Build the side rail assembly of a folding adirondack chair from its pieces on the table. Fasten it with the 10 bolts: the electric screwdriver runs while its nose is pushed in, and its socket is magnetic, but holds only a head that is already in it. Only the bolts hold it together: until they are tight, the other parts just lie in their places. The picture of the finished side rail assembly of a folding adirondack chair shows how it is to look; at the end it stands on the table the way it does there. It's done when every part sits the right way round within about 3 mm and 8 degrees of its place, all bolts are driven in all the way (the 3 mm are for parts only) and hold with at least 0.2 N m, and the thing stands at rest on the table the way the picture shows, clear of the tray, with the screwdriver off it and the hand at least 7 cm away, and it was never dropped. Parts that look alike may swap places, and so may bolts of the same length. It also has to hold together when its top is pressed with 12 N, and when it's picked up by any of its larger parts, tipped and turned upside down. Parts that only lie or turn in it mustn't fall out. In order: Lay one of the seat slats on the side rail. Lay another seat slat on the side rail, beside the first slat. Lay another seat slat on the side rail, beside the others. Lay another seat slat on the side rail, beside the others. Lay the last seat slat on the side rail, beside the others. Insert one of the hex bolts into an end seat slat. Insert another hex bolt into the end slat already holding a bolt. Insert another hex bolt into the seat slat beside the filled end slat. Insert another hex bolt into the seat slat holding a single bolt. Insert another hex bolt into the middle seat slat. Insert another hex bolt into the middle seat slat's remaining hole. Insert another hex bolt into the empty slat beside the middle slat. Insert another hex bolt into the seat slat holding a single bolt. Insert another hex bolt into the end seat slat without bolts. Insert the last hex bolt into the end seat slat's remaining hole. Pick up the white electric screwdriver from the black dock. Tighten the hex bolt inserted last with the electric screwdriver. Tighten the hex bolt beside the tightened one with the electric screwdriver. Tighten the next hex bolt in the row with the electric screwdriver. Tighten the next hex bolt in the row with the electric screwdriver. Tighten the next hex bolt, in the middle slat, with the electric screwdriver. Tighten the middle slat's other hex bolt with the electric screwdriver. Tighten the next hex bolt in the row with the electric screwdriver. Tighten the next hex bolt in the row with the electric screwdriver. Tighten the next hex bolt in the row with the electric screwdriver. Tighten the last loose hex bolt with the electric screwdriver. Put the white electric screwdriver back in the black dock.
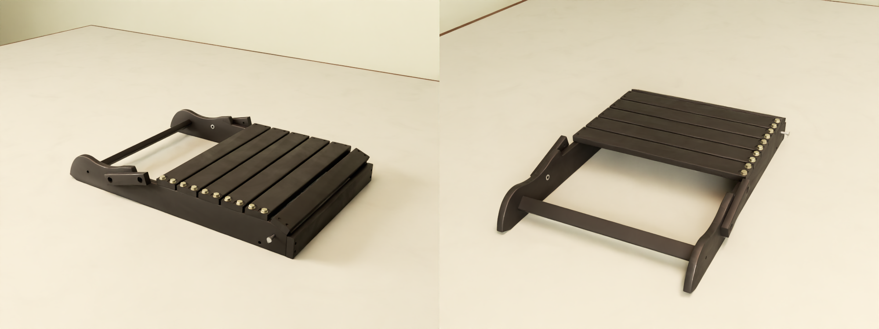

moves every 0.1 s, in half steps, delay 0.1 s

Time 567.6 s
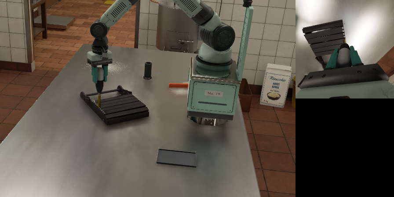C525 R461681664500600499414500449034e520567663

hold
R500502500
R500506500
hold
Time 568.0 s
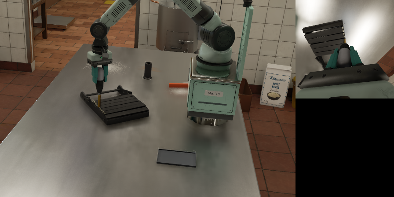C525 R461681664500600499414500449034e520567663

R503506501
hold
R503506501
hold
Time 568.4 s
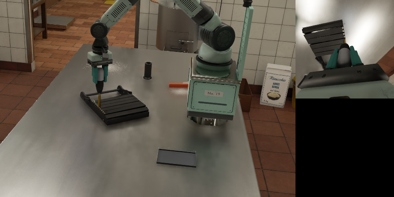C525 R461681664500600499414499449034e520567663

R503508501
hold
hold
hold
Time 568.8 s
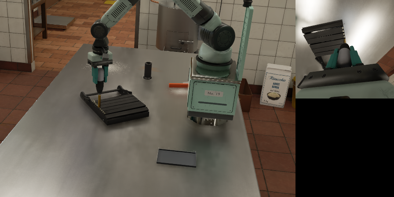C525 R461681664500600499414499449034e520567663

R503508501
hold
hold
hold
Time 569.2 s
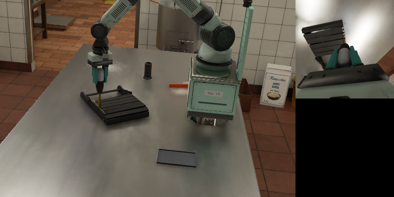C525 R461682664499600499414499449034e520567663

hold
R502508499
hold
hold
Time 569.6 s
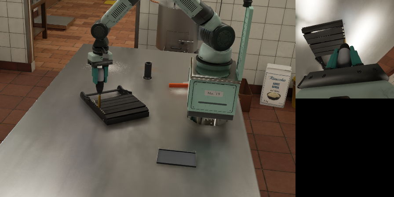C525 R461682664500600499414499449034e520567663

hold
hold
R503508501
hold
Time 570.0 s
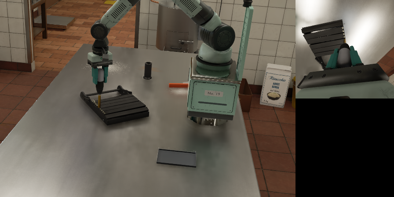C525 R461682664500600499414499449034e520567663

hold
hold
hold
hold
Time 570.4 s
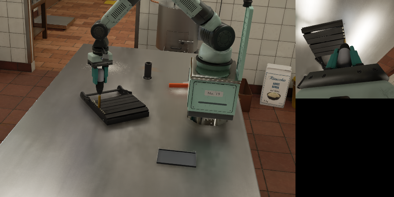C525 R461682664500600499414499449034e520567663

hold
R503508501
hold
hold
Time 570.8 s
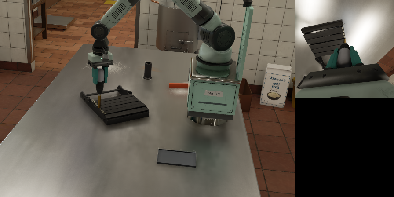C525 R461682664500600499414499449034e520567663

hold
hold
hold
R503508501
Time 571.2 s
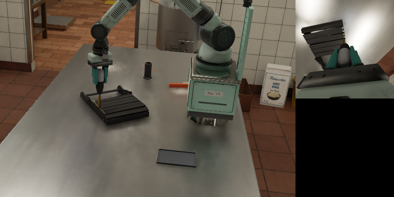C525 R461682664499600499414499449034e520567663

hold
hold
hold
hold
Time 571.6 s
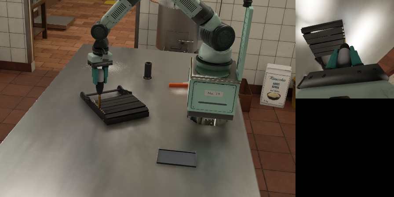C525 R461683664499600499414499449034e520567663

R503508501
hold
hold
hold
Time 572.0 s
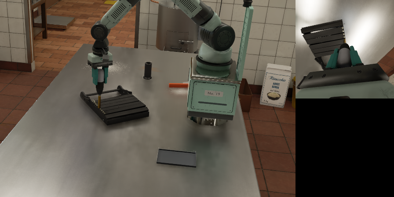C525 R461683664499600499414499449034e520567663

hold
R503508501
hold
hold
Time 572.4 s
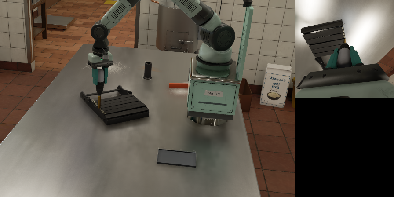C525 R461683664499600499414499449034e520567663

hold
hold
hold
R503508501
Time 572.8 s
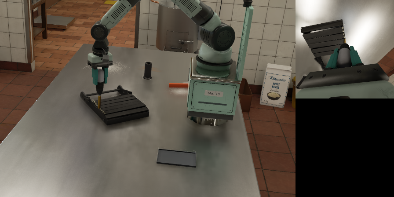C525 R461683664500600499414499449034e520568663

hold
hold
hold
hold
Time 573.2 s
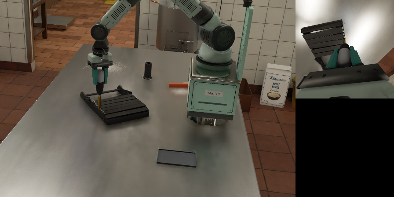C525 R461683664500600499414499449034e520568663

hold
hold
hold
Re492502514
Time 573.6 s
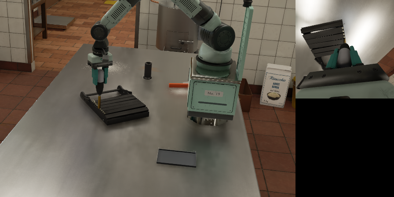C525 R461683664500600499414499449034e520568663

hold
R503506501
R503502501
R503500501500500500500
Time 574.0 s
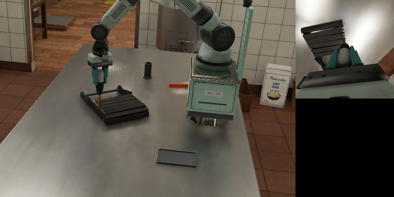C525 R461683664500600499414499449034e519567664

R507500505496500505500
R513500511491500512500
R523502517487500521500
R529504518484502528500
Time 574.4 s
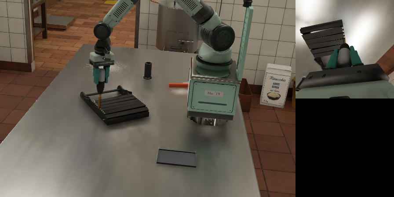C525 R462682665495600496414493449034e521564667

R531508519482502529500
R530510520484500528500
R529512518484500525500
R522508515488500519500
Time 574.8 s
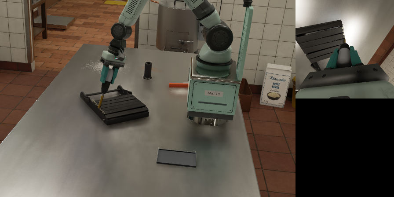C525 R469684669473595484418469452034e525558686

R512498509494500510500
R504490502500498500500
R491484500507500489500
R481480499511500480500
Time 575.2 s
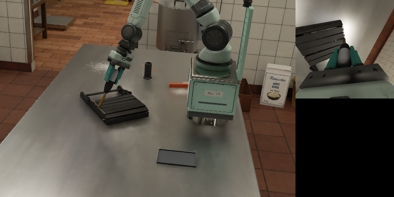C525 R472684670465591478421459454034e527559702

R474480494515500473500
R470482492516500472500
R467488491518500471500
R469490494518502471500
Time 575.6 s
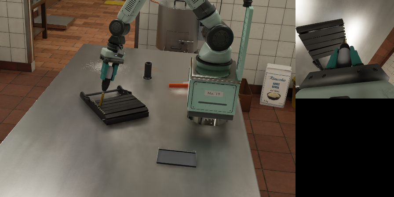C525 R467680670482598487416478451033e526558678

R476494498516502475500
R483496498512500484500
R492498498507500492500
hold
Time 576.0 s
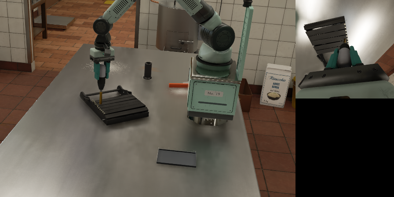C525 R462679669500600498413499450034e521565666

hold
hold
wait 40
R498498501
R495498498
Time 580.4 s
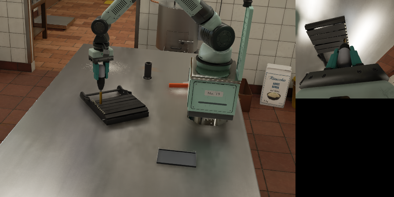C525 R461679669501600499413500450034e521565665

R491498496
R486498492
R484500493
R488502495
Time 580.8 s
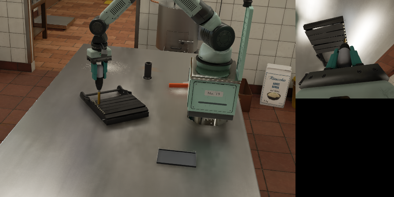C525 R459679667501600499413500450034e520567665

R495504498
R497504499
R500504500
R500502500
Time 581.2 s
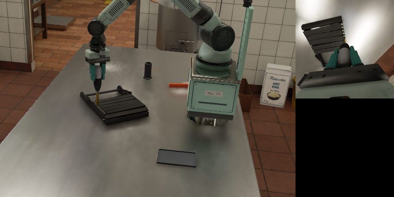C525 R458680667501600499413500450034e519568665

R500502500
hold
hold
hold
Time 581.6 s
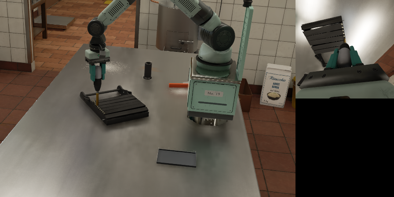C525 R458680667501600499413500450034e519568665

hold
hold
hold
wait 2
R500500500
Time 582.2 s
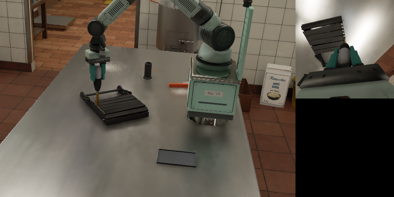C525 R458680667501600499413500450034e519568665

R500498500
hold
R500496500
hold
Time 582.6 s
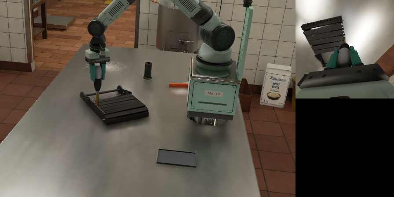C525 R458680667501600499413500450034e519568665

hold
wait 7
R500502500
R500506500
R501508502
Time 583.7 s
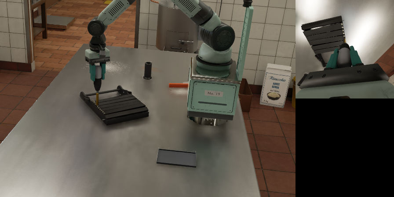C525 R458680667501600499413500450034e519568665

R501510502
R503510501
hold
R503506501
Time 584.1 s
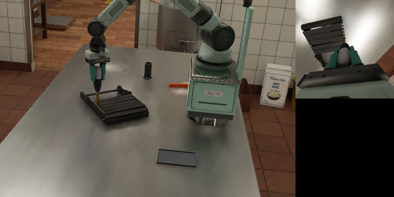C525 R458681667501600499413500450034e519568665

hold
R503506501
R503508501
hold
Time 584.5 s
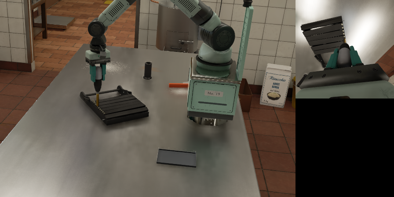C525 R458681667501600499413500450034e519568665

R501508502
hold
R501508502
hold
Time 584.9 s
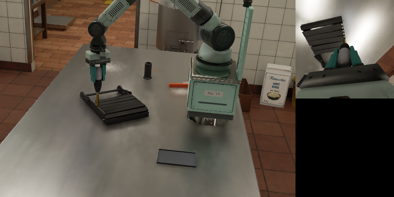C525 R458681667501600499413500450034e518568665

R503510501
hold
hold
hold
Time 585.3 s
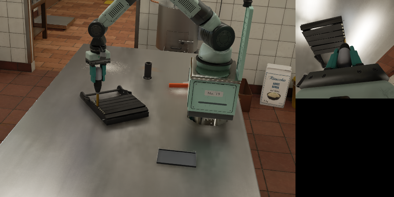C525 R458682667500600499413500450034e518568665

R501508502
hold
hold
R503510501
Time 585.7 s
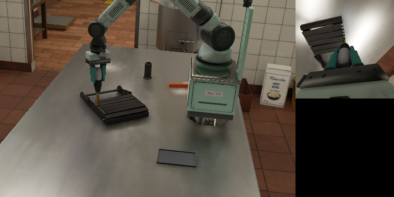C525 R458682667500600499413500450034e518568665

R503510501
hold
hold
hold
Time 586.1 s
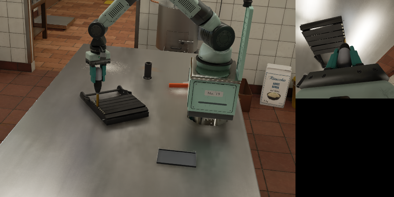C525 R458682667500600499413500450034e518568665

hold
R501508502
R501510502
hold
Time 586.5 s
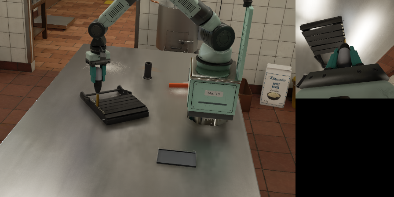C525 R458682667501600499413500450034e518568665

R503508501
hold
hold
R501510502
